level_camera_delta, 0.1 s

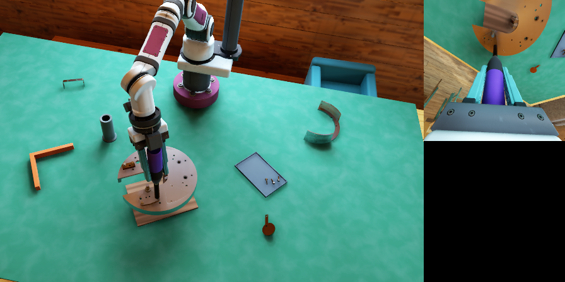R -77 799 545, 14 96 -25, 87 0 49, 34. Camera 1042, 6 77 63, 100 -7 0

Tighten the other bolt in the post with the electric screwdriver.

R500503500500500500466
